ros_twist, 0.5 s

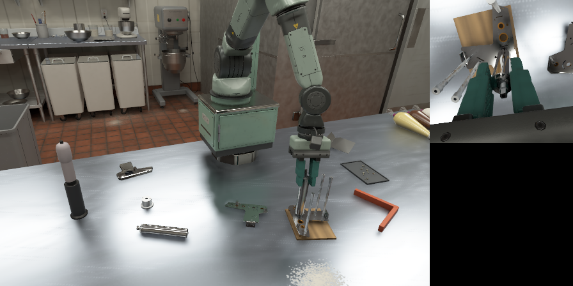R 443 6 140, 17 -6 -98, -34 -94 0, 24. Camera 975 -466 579, -84 32 -44, 35 94 1

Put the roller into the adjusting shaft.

twist: {linear: {x: 0.000, y: 0.000, z: -0.002}, angular: {x: 0.00, y: 0.00, z: 0.00}}
gripper: {position: 0.036}
